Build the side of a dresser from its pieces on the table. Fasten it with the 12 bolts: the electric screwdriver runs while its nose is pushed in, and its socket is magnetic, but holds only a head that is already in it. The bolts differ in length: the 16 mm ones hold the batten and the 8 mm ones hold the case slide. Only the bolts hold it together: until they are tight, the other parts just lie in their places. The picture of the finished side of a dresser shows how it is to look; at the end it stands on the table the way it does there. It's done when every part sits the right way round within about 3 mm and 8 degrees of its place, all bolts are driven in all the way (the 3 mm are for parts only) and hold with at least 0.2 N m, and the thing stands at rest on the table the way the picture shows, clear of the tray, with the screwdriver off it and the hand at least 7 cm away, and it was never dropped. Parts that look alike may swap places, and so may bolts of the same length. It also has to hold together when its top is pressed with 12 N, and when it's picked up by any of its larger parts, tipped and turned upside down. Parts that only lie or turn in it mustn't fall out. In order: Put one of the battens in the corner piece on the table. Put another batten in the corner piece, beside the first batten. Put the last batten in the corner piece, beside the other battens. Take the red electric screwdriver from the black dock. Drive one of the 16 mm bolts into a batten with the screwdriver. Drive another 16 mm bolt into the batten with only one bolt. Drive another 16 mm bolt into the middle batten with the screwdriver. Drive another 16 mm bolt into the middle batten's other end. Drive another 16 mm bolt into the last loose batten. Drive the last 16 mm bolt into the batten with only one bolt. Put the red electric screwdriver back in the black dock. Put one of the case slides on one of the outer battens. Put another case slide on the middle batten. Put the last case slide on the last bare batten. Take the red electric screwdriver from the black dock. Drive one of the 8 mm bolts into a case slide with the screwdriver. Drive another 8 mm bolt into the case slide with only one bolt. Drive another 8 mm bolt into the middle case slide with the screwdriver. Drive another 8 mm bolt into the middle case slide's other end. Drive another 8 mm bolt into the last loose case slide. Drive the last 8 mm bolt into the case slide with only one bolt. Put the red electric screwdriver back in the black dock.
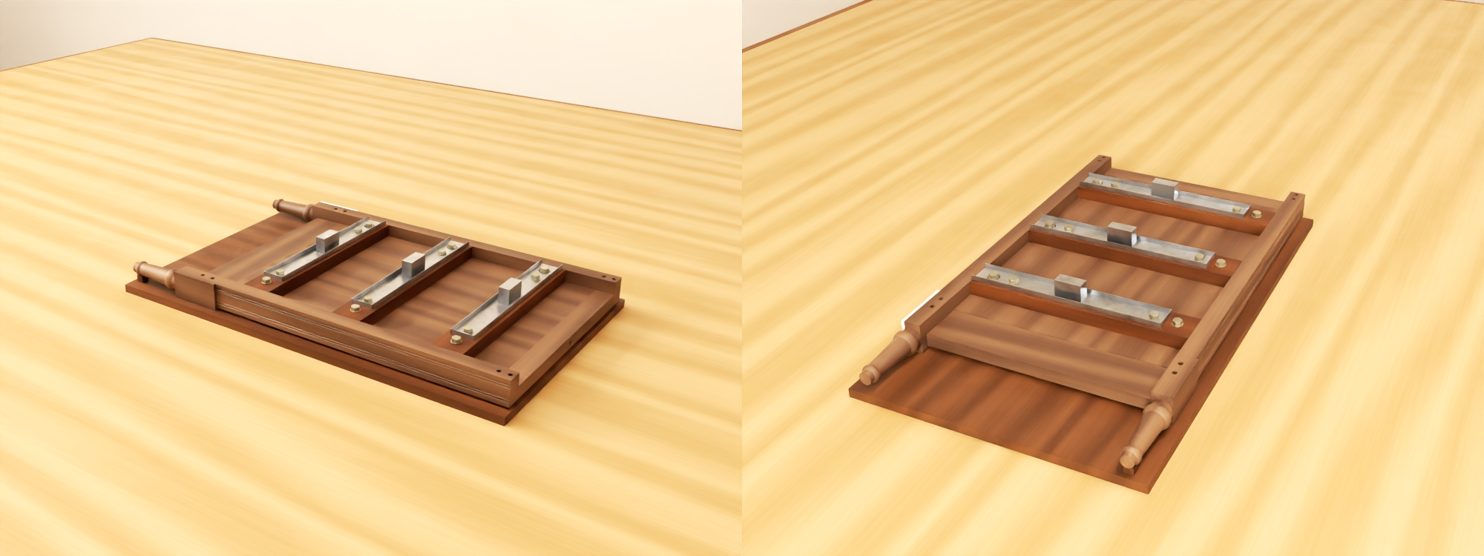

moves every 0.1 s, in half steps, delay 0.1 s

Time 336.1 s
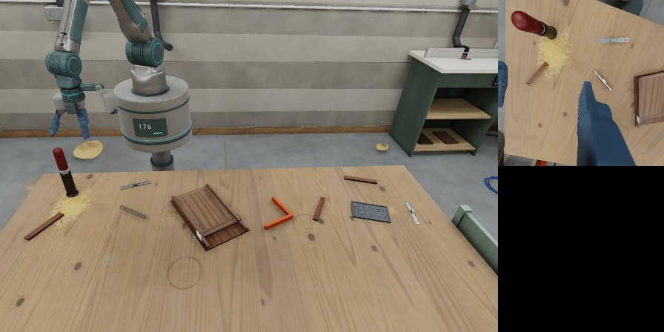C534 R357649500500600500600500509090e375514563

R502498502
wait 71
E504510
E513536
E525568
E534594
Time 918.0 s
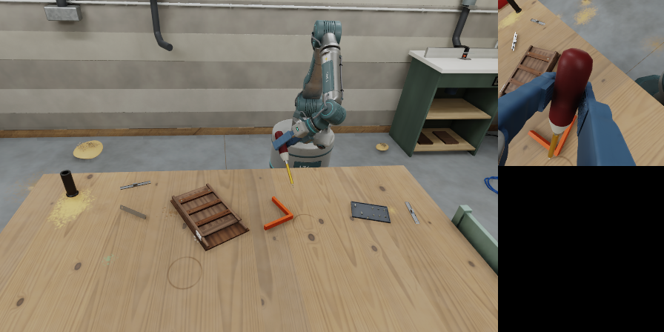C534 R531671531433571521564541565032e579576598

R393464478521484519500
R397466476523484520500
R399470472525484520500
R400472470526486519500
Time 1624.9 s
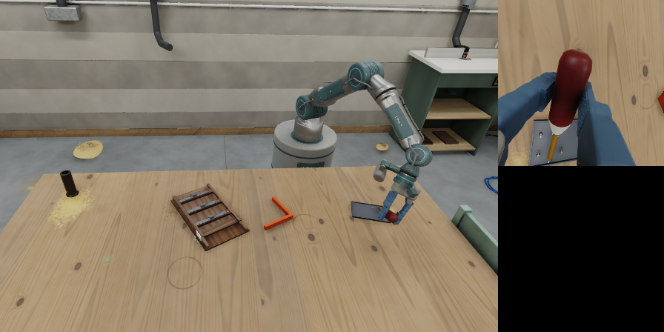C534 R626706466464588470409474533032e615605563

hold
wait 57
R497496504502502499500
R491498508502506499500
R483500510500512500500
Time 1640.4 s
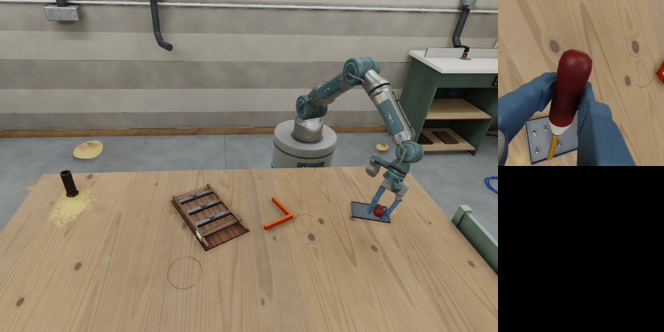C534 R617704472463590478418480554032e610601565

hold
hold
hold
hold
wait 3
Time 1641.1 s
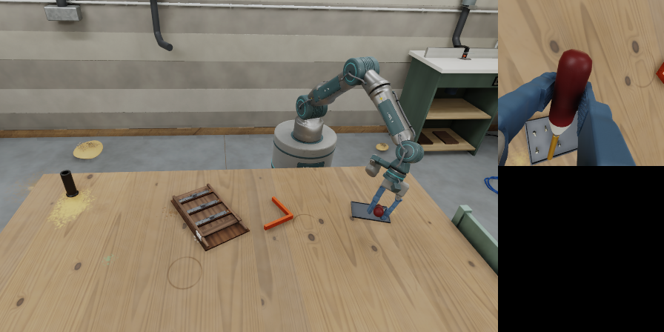C534 R617704472463590478418480554032e610601565

hold
hold
hold
hold
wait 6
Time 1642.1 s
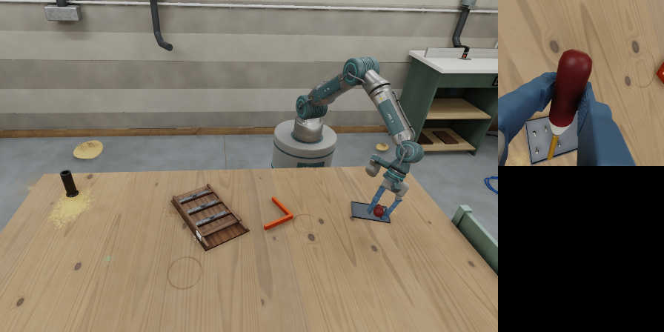C534 R617704472463590478418480554032e610601565

hold
hold
hold
hold
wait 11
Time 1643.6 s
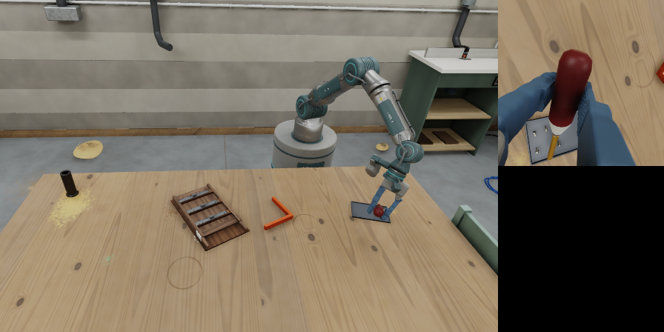C534 R617704472463590478418480554032e610601565

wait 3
R493484504
R483470504498502501500
R464460507498506504500
R445458513498512507500
R424458517498518510500
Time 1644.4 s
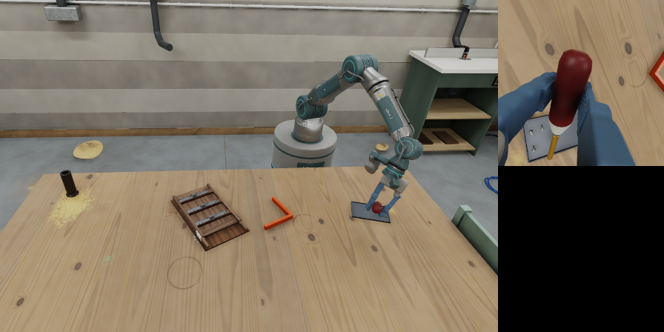C534 R612699473461589478420479557032e607598567

R408454519495520513500
R400454523495522514500
R400456526494522513500
R397458525496520512500
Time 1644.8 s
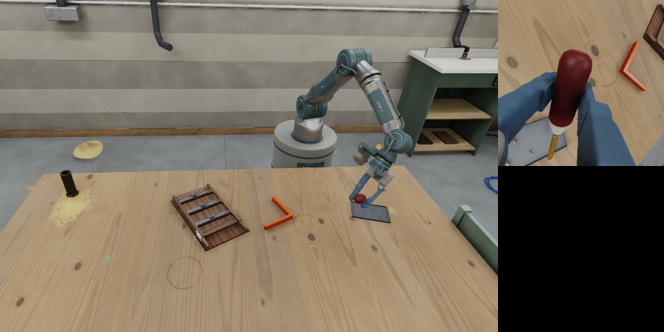C534 R593690477450585482432474568032e601592571

R395460524496520512500
R394460524495520514500
R395462524496520514500
R395464522496520514500
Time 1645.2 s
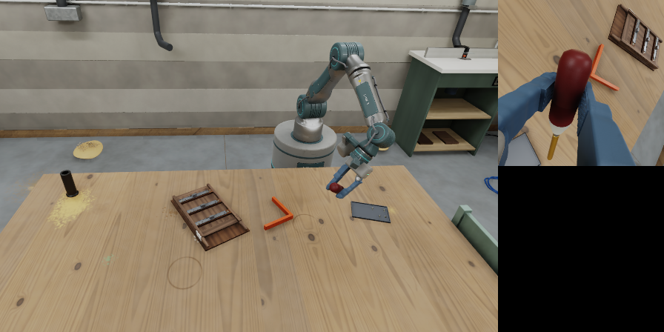C534 R571683481441579487444471578032e593589574

R395468523495522513500
R395470525496520513500
R397468527496520514500
R397468526496520516500
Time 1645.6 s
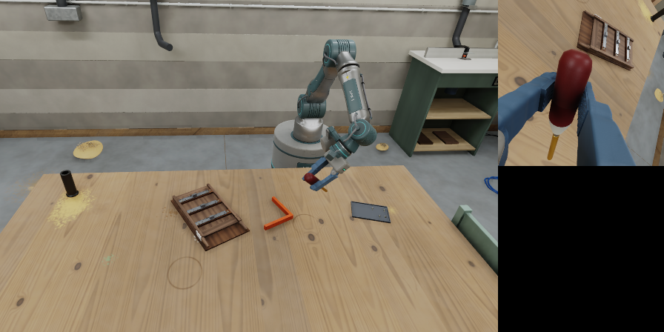C534 R549677486432573494459469586032e586587575

R398470524495520515500
R399472523495520515500
R399472522494520515500
R401474520494520515500
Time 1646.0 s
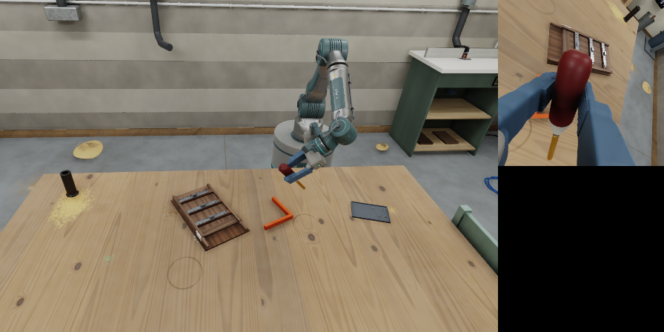C534 R527672491425566502476469592032e579588575

R404474522495520515500
R405478524496520515500
R405480523494520515500
R404482522495520516500
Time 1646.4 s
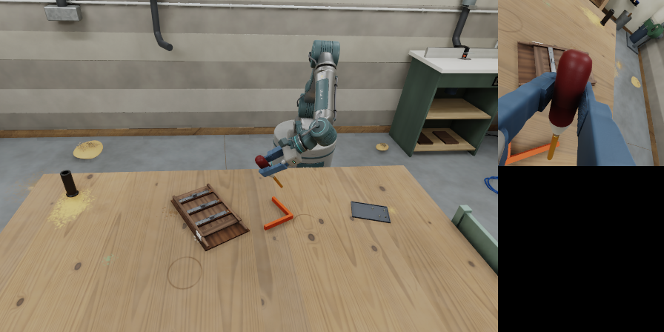C534 R506668495419558512493471595032e572590572

R407480524495520518500
R412482525496520518500
R415482523495520518500
R417486524495520516500
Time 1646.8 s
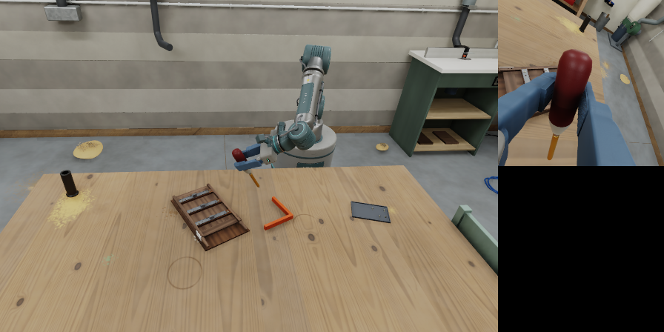C534 R487665500415549522510474596032e564595568

R418488523496520517500
R418488522495520519500
R420490519495520519500
R422492518496520519500
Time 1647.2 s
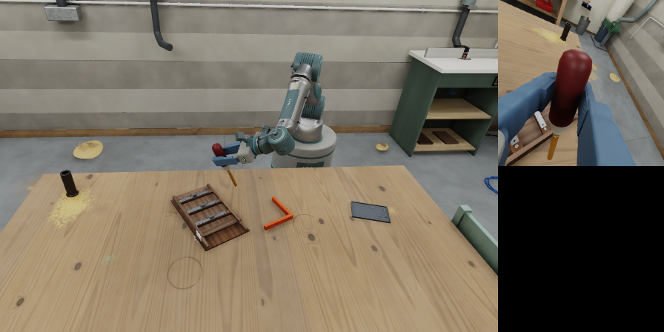C534 R469663504414539534528480594032e555603563

R421496515495522520500
R425500514497522522500
R428506514496522523500
R435510515497522523500
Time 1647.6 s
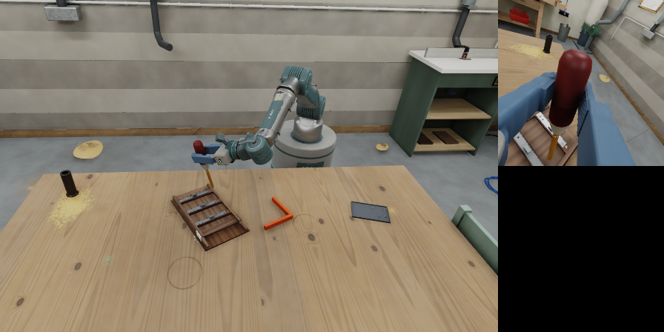C534 R452663506416528547545487588032e544617556

R443514515496522524500
R457520513497518523500
R469524510499514517500
R481524508500508510500
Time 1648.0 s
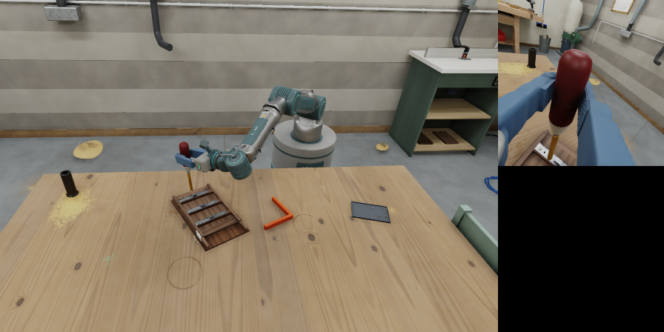C534 R440667509421517559559498580032e536635551

R491524504499504506500
R498516504
hold
hold
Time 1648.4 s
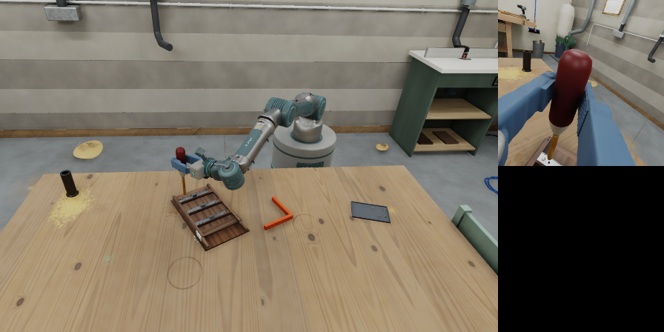C534 R438672509422514561562500578032e534640550

hold
hold
hold
hold
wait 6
